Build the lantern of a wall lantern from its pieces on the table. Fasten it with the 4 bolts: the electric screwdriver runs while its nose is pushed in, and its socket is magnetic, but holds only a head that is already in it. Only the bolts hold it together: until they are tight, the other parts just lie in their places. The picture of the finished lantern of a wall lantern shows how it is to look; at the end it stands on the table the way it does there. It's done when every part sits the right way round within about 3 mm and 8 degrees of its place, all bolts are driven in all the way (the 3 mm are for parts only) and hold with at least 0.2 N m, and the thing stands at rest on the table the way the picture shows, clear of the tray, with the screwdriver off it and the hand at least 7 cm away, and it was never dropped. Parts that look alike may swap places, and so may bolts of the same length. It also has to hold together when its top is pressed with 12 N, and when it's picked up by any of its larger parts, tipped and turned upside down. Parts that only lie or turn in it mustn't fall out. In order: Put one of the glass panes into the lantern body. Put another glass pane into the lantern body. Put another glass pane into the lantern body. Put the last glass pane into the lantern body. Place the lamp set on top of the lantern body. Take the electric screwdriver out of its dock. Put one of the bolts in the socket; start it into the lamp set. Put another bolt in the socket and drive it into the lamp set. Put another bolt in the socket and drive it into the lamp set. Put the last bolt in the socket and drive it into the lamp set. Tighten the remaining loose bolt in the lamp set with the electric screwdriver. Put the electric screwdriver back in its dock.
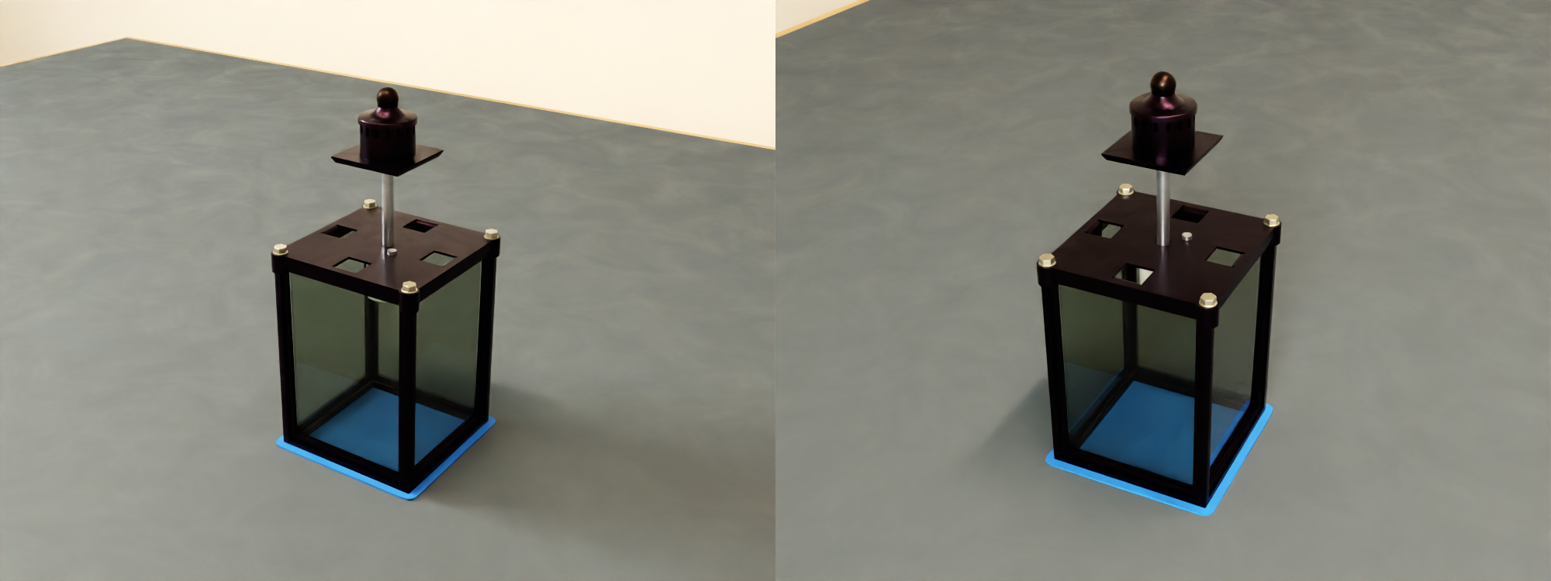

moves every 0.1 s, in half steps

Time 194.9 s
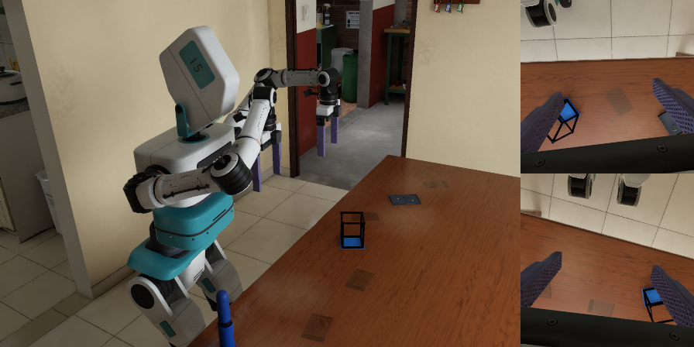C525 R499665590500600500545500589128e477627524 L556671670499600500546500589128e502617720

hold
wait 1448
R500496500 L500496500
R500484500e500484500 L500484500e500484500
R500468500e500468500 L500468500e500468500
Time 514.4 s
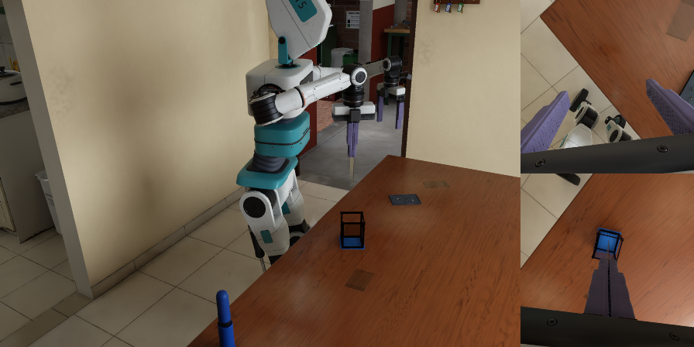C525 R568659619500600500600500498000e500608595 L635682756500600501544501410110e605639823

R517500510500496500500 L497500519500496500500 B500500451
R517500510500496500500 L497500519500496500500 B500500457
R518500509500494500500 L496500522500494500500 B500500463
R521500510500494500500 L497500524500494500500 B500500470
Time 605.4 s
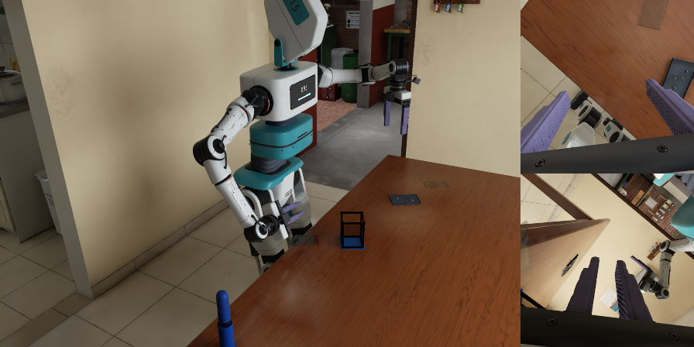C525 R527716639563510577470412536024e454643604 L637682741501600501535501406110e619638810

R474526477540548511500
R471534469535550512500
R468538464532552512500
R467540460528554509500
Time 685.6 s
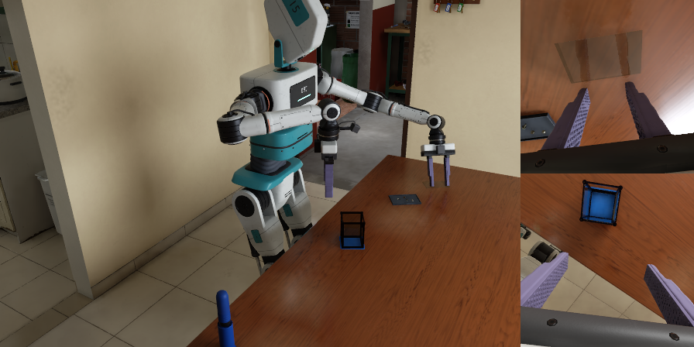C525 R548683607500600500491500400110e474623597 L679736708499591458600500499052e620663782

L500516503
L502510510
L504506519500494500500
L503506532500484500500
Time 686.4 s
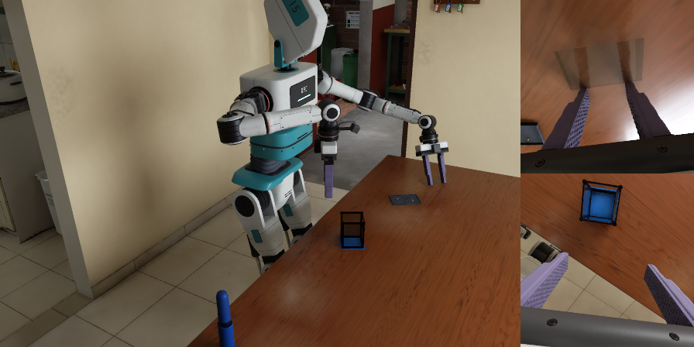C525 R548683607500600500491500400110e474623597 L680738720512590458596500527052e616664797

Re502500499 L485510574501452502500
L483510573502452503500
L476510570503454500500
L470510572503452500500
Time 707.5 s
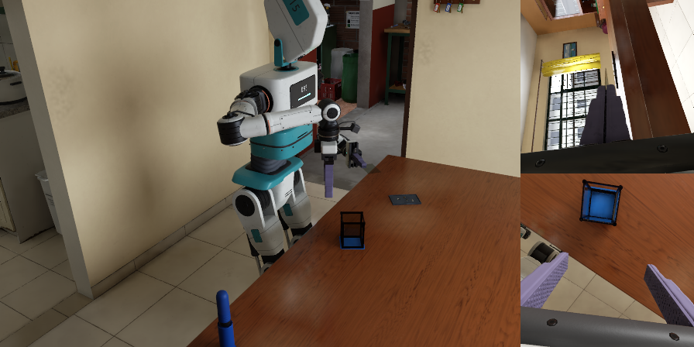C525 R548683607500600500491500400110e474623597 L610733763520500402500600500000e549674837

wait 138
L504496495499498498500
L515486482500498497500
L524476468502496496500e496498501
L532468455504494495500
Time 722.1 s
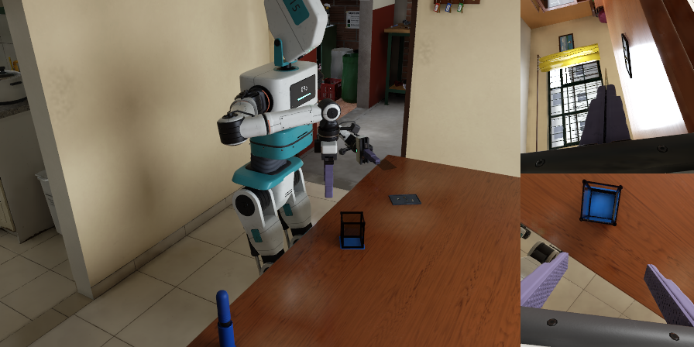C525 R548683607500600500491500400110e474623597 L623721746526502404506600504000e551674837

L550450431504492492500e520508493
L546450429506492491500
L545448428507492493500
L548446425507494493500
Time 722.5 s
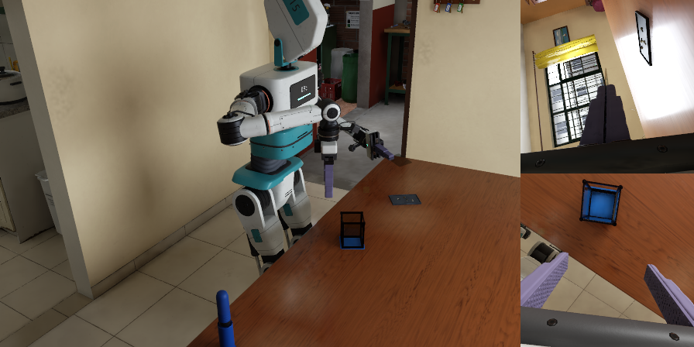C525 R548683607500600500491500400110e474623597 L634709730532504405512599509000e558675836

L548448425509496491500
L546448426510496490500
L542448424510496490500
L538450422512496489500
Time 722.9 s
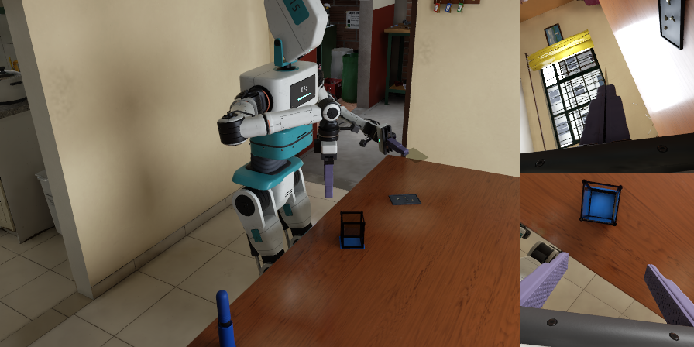C525 R548683607500600500491500400110e474623597 L644698713535508407518597516000e574673833

L534458430515498490500
L523466445516500491500
L514472456517500493500
L511474460515502494500
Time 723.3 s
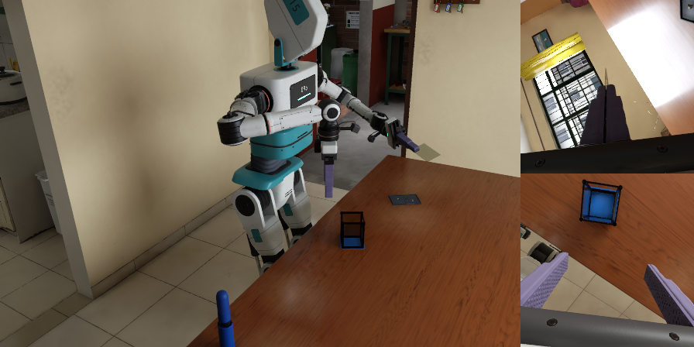C525 R548683607500600500491500400110e474623597 L649689700537516409525593527000e594663828

L508476465515502494500
L501482477518504495500
L499484488519504496500e542434487
L497484492519504496500
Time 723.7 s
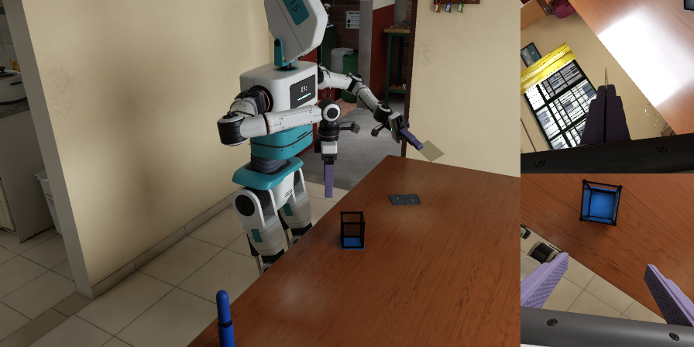C525 R548683607500600500491500400110e474624597 L650685695536527411529588538000e606649825

L495486489519504496500
L496484488519502496500
L494486495523504498500
L486486508529506499500
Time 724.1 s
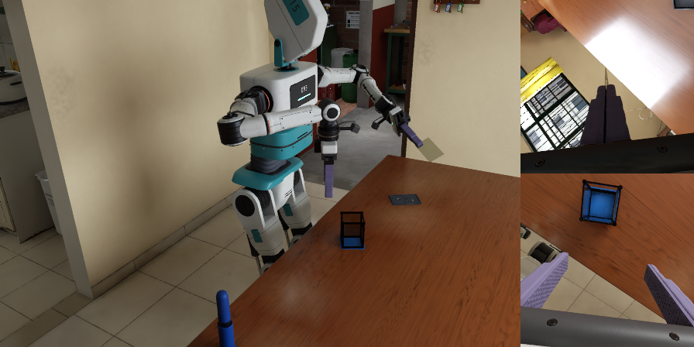C525 R548683607500600500491500400110e474624597 L649682693535540415531580551000e612638821

L481484518533506502500
L479484522534506503500
L475480534543506506500
L467474554554508511500
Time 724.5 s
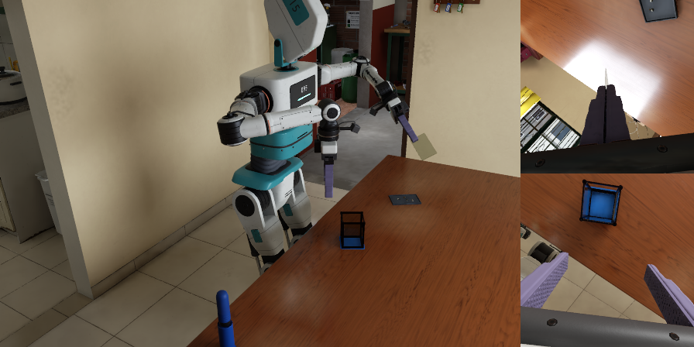C525 R548683607500600500491500400110e474624597 L645678699531563428532564570000e613629820

L464466571559508515500e512450479
L468462581560508519500
L473458584559506522500
L479456585558504523500
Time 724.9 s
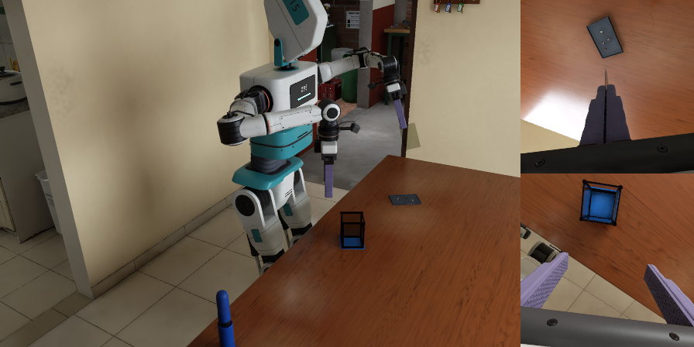C525 R548683607500600500491500400110e474623597 L638670716516591462530532590000e616619815

L484458579551502521500
L488460567543502519500
L491466553535500515500
L495476538525498512500e506474474
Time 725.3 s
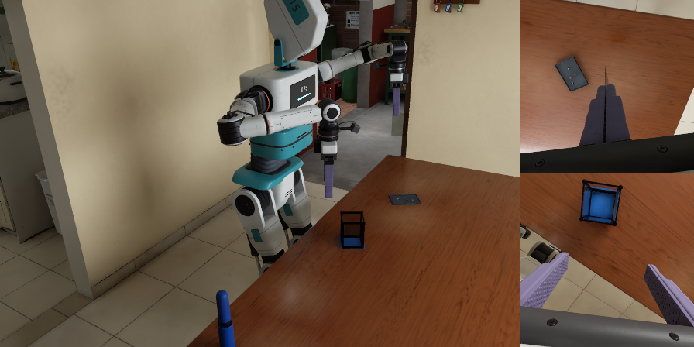C525 R548683607500600500491500400110e474623597 L634661731502600493530506595000e619612807

L498488521515498507500
L500494507
hold
hold
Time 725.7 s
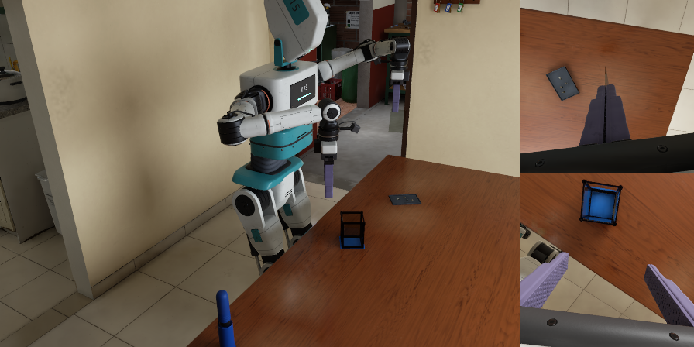C525 R548683607500600500491500400110e474623597 L634659734499600500529501596000e619610805

hold
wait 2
B500500501
R503500500500498500500 L500500503 B500500505
R509500503 L500500510500498500500 B500500511
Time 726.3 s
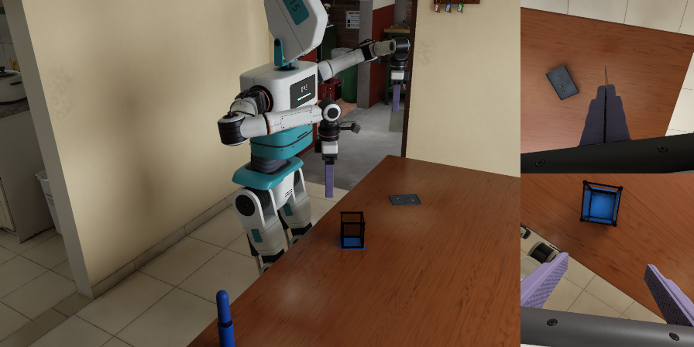C525 R549683608500600500492500400110e475623597 L634659735499600500528501596000e619610806

R517500507500496500500 L500500517500496500500 B500500518
R524500510498494501500 L499500523500496500500 B500500525
R525500512498494501500 L498500526500494500500 B500500532
R524500510500494500500 L498500528500494500500 B500500538
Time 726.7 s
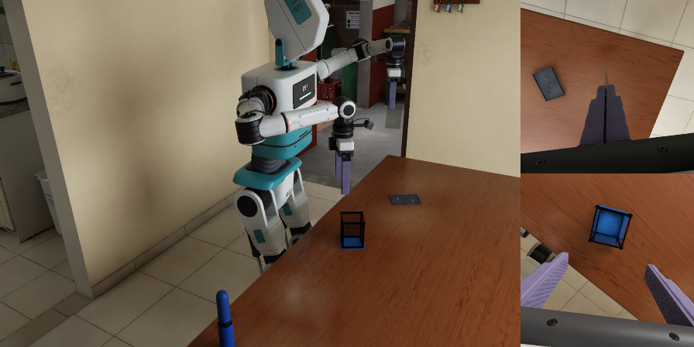C525 R563683613499600500503500400110e491623595 L633659749499600499518501598000e611611818

R524500510500494500500 L497500527500494500500 B500500544
R524498513500494500500 L496500525501494502500 B500500550
R522498514500494500500 L494500523501494502500 B500500555
R519500513 L493500522500496500500 B500500560
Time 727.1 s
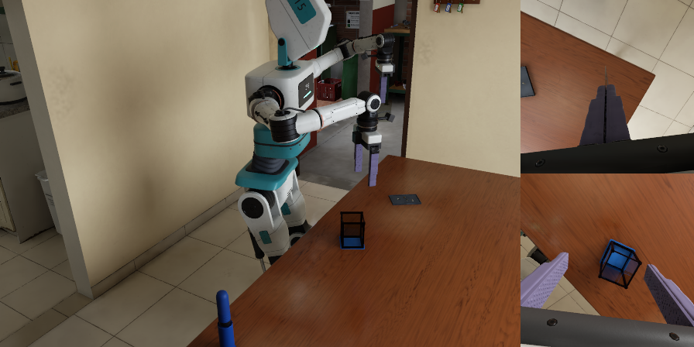C525 R585683626499600500522500403110e517623595 L627659773499600500498500600000e594612837

R516500513499496498500 L492500520500496500500 B500500565
R514500512499494498500e513492505 L491500518500496500500 B500500569
R514500512 L493500517500496500500 B500500573
R511500512500498500500 L493500515500496500500 B500500576
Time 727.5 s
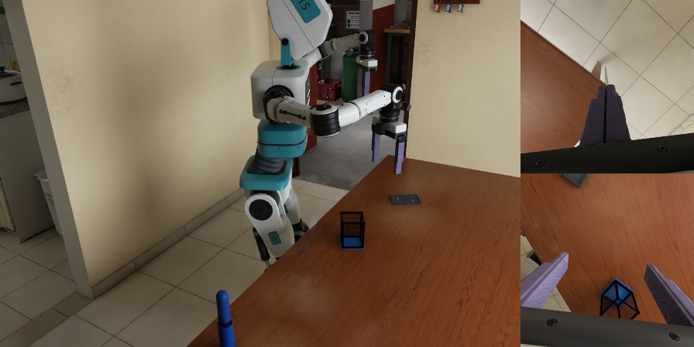C525 R608683648500600499545500411110e549621602 L613659801499600499474501597000e566614855

R508500511500496500500 L491500511501496502500 B500500578
R507500510 L491500509 B500500580
R506500508502498499500 L495500506500498500500 B500500582
R503500508 L496498505 B500500582
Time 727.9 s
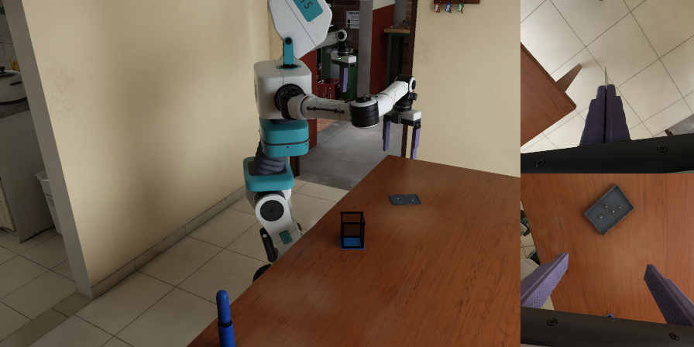C525 R626683678500600500567500426110e581621619 L591659827499600499449500586000e532615867

L495498503 B500500582
R501500502 B500500582
B500500582
R499500498 B500500580
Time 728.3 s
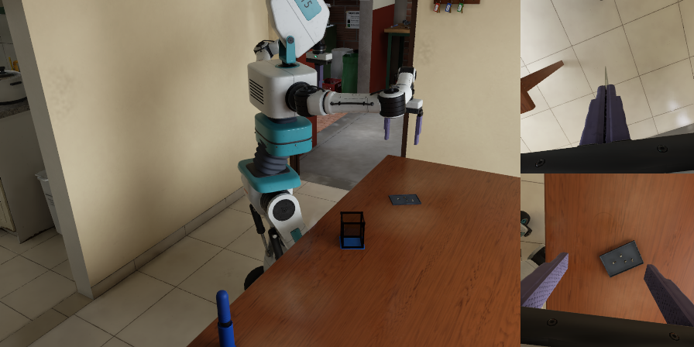C525 R636683711500600500584500446110e608621641 L563659845500600499429501570000e496615869

R499500496 L503500498 B500500578
R500500493 L508500497 B500500575
R500500490500502500500 L510500498501502502500 B500500572
R501500487 L512500496 B500500568
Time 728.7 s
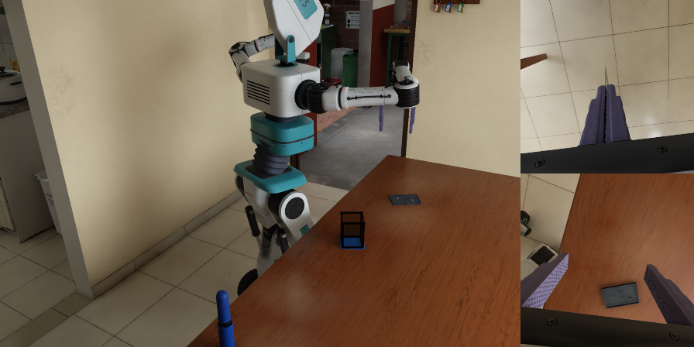C525 R637683740500600500594500466110e625622666 L537659855500600499415500552000e466615863

R500500486500504500500 L512500496500504500500 B500500564
R500500483 L514500495 B500500559
R502498482500504500500 L517500496500504500500 B500500554
R505500479500504500500 L520500498500506500500 B500500548
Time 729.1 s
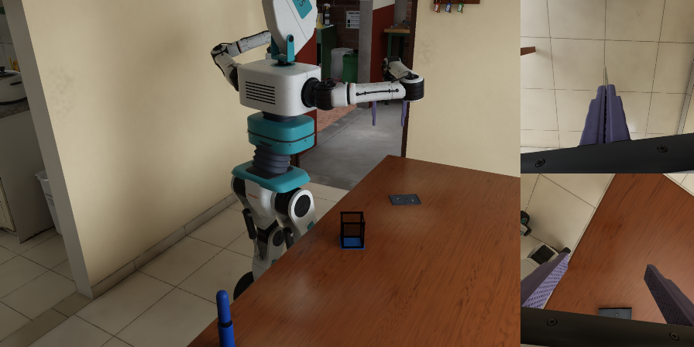C525 R634683760500600499598500481110e635622686 L516659858500600499408500538000e445614854

R507500478500506500500 L523500498 B500500542
R507500478500506500500 L523498498502504499500 B500500537
R506500477500506500500 L523498498502506499500 B500500530
R506500477500504500500 L523500498500506500500 B500500523
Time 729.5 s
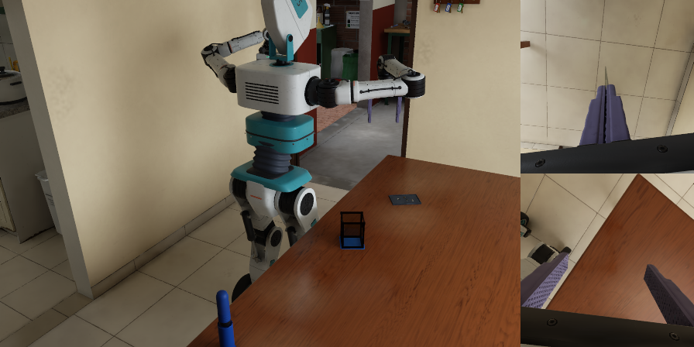C525 R631683770500600499599500489110e639622696 L507659858500600499405501531000e436613847

R507500475500504500500 L526500499500506500500 B500500517
R509500474500506500500 L526500499500506500500e522486507 B500500510
R509500474500506500500 L526500499500506500500 B499500503
R507502475500506500500 L524500500500506500500 B494500500
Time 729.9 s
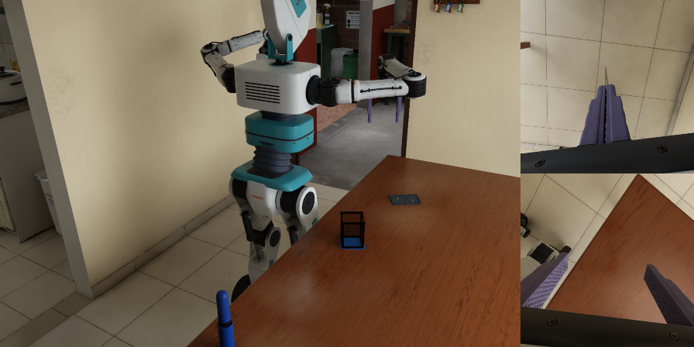C525 R632683769500600499599500488110e639623694 L508659858500600499405501532000e436610847

R505500479 L519500499 B487500500
R501498487500502500500 L509498499 B478500500
R498498494 L503498498502502499500 B469500500
B461500500
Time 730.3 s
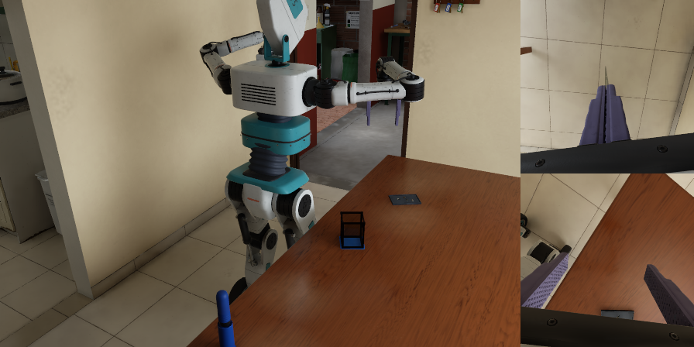C525 R627683759500600499599500486110e634623684 L506659851500600499406500534000e434610840

B455500500
B449500500
B443500500
B439500499
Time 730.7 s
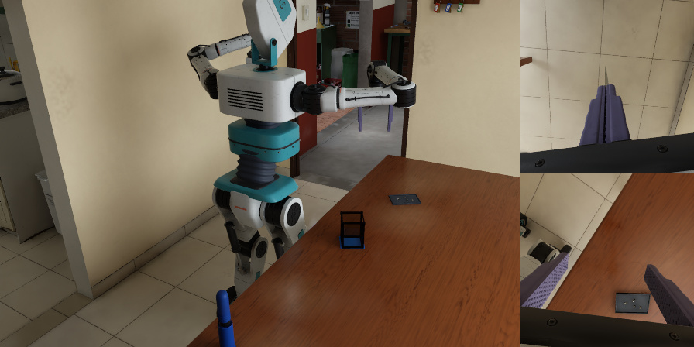C525 R614683741500600499599500486110e620623666 L492659833500600499406500535000e420610822

B436500499
B433500500
B431500500
B431500500
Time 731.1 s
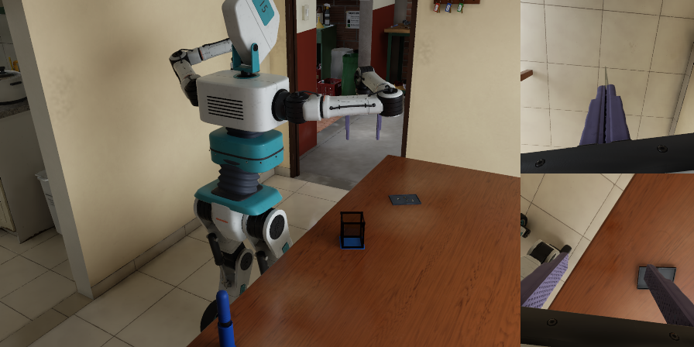C525 R596683717500600499599500486110e603623642 L475659809500600499406500535000e403610799

B432500500
B434500499
B436500499
B440500500
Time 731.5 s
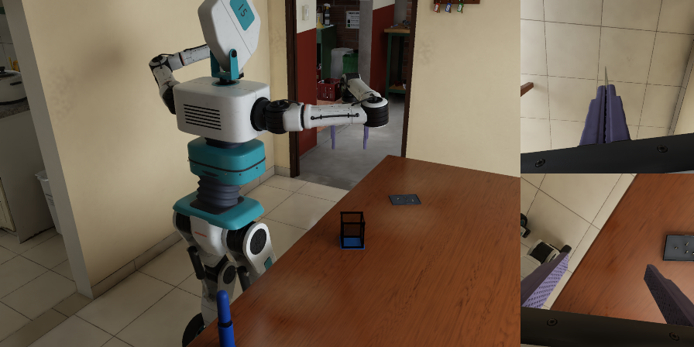C525 R579683692500600499599500486110e585623618 L457659785500600499406500535000e385610775

B445500500
B451500500
B457500500
B464500500
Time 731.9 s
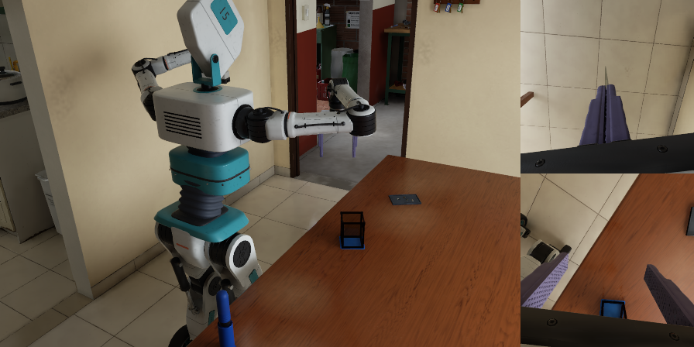C525 R565683674500600500599500486110e571623600 L444659767500600500406501535000e372610757

B472500500
B480500500
L501502502498500501500 B488500500
R501500502500502500500 B496500499
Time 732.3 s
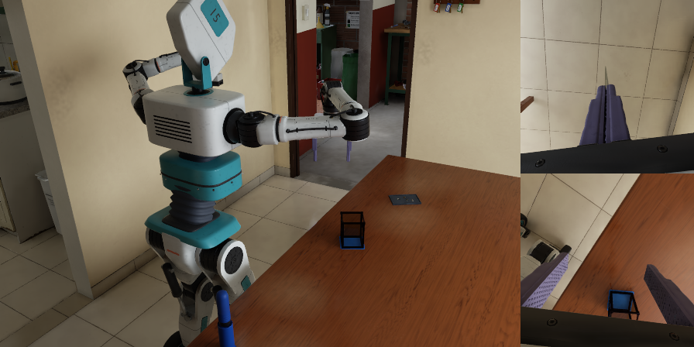C525 R560683667500600500599500486110e566623593 L438659759500600499406500535000e366610749

R503500498 L506500501 B500500494
R505502489500502500500 L514500502500502500500 B500500487
R505500479500504500500 L522500500500504500500 B500500479
R505500472500506500500 L527498496500506500500 B500500471
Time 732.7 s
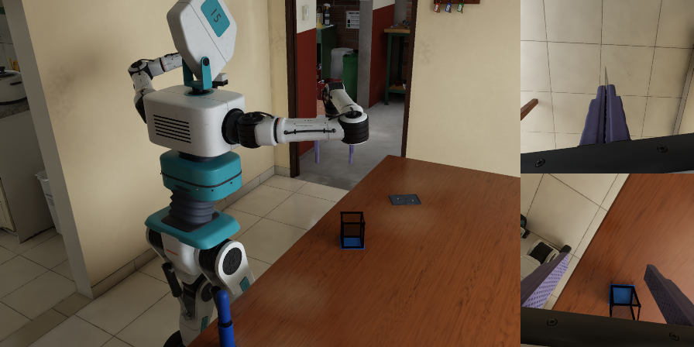C525 R561683660500600500598500480110e564623585 L445659759500600499408501540000e373609753

R505500469500508500500 L531500495500508500500 B500500463
R505500469500508500500 L531500495500508500500 B499500456
R504500468500506500500 L529498492502506499500 B499500449
R501500470500506500500 L526498492502506499500 B500500443
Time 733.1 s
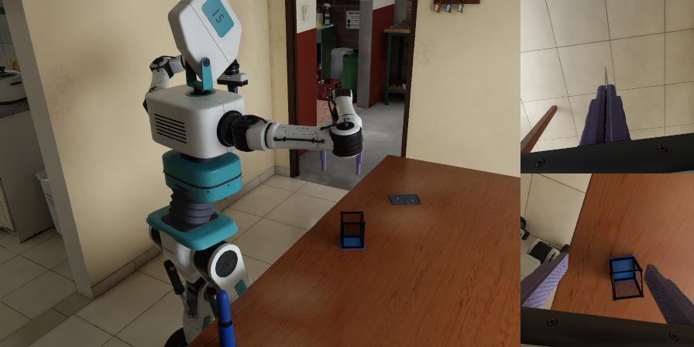C525 R564683636500600500592499462110e553624562 L468659755500600499417501556000e396608760

R501500473500506500500 L526500492500506500500 B500500437
R498500477498504501500 L524502493500506500500 B500500433
R497500478498504501500 L519500492 B500500429
R496500481500504500500 L516498491502504499500 B500500425
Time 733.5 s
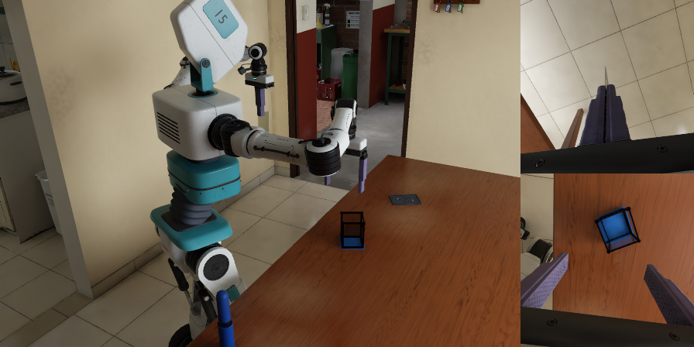C525 R561683604500600499580500441110e533625535 L497659743499600499433500574000e428608764

R496500483500504500500 L513500491 B500500422
R495500486 L510500490500502500500 B500500420
R496500491500502500500 L508500494499502498500 B500500419
R498500494500502500500 L505500497 B500500419
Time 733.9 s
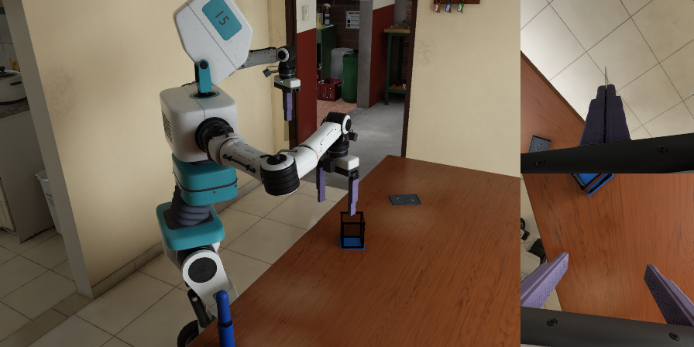C525 R549683571500600500562500421110e503625512 L525659722499600499456501590000e462607760

R498500497 L502500499500502500500 B500500420
R500500500 B500500421
R502500503 L498500501 B500500423
R503500505 L496500505500498500500 B500500426
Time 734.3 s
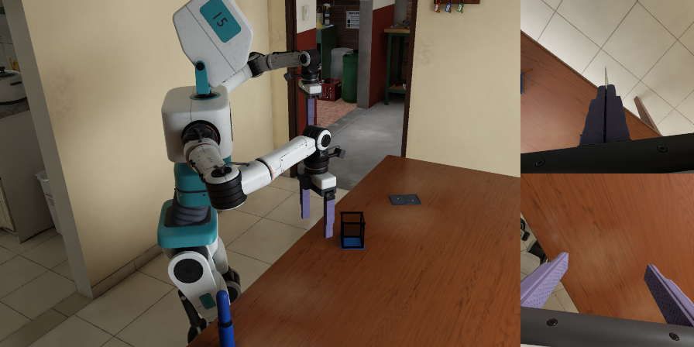C525 R530683544500600500540500408110e471625499 L544659697499600499480500598000e493607749

R506500508500498500500 L494498509 B500500429
R509500509500496500500 L494498512499496498500 B500500434
R512500511500496500500 L493500515499496498500 B500500440
R515500514500496500500 L494500519500496500500 B500500446
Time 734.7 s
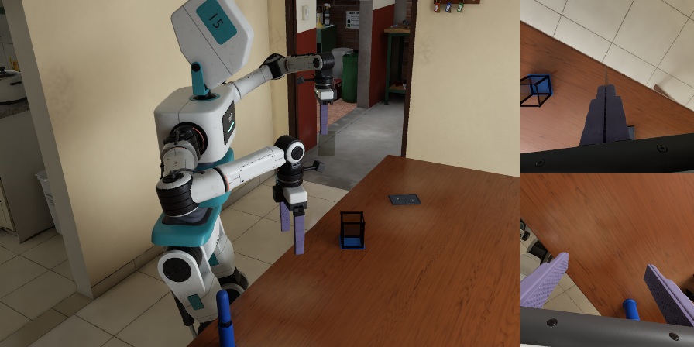C525 R512683528500600500523500403110e446625494 L553659675499600499497501600000e514608737

R518500515500496500500 L493500522500496500500e486496515 B500500451
R519500513500494500500 L493500522500494500500 B500500458
R522500514500494500500 L493500525500494500500 B500500466
R523500516498494501500 L492500527500494500500 B500500474
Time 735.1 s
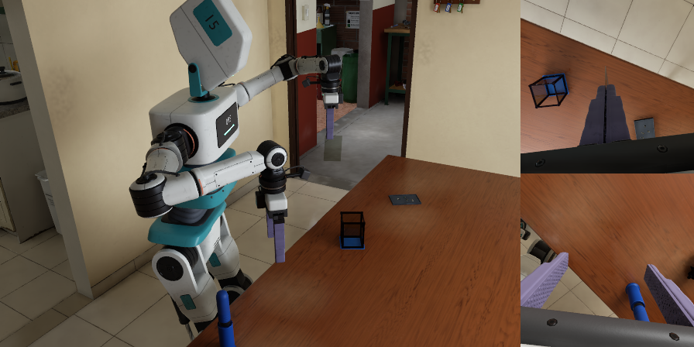C525 R502683521500600500514500401110e433625494 L557659664499600500507501600000e524608730

R526498516498494501500 L492500530500492500500 B500500481
R527498518500492500500 L492500530500492500500 B500500489
R527500518500492500500e529490504 L492500530500494500500
R525500514500494500500 L493500529500494500500e486504522
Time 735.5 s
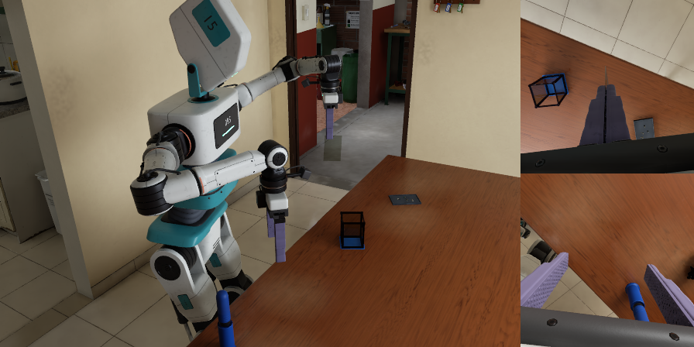C525 R504683523499600500516500401110e435623494 L556659666499600499505501600000e524610731

R520498511500496500500e521496502 L495500521
R510500508 L497500509500498500500
L498502504
hold
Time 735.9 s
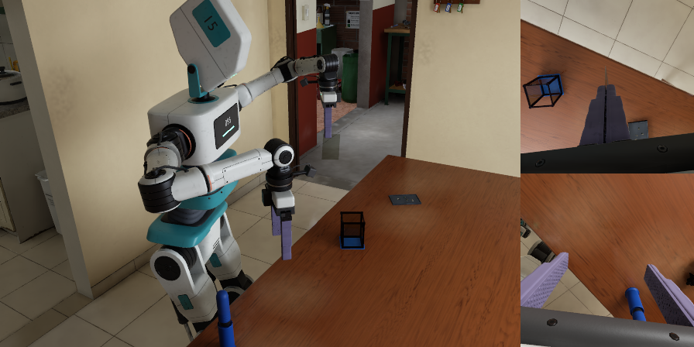C525 R506683524499600500517500402110e438623495 L555659669499600499503501600000e523610734

R500500500
hold
hold
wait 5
L500502497500502500500
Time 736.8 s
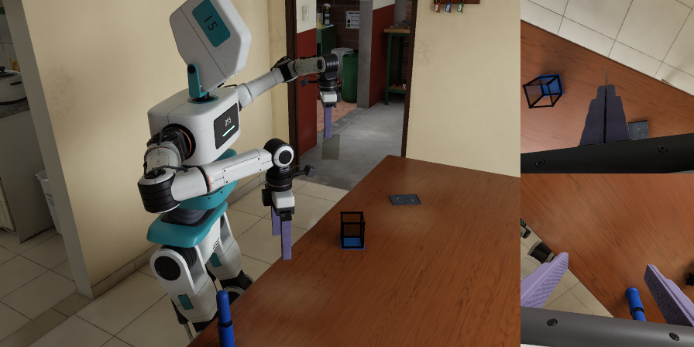C525 R506683524499600500517500402110e438623495 L555659669499600499503501600000e523610734

L505506487499512498500
L509512474500524497500
L513520459500534497500
L516526450499544496500
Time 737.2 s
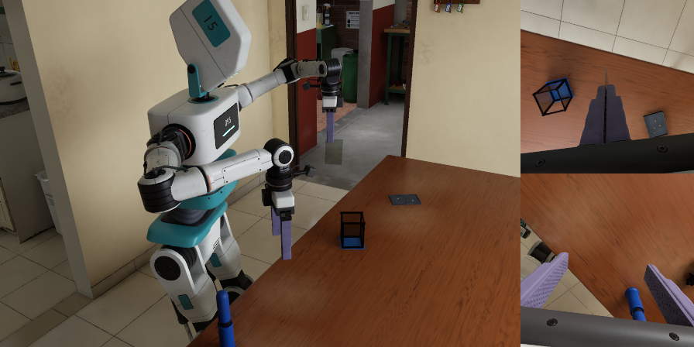C525 R506683524499600500517500402110e438623495 L558663662501600499524500597000e526611730

L519530440501552494500
L522532434503558493500
L521532429501560492500e528502446
L521532429500562493500
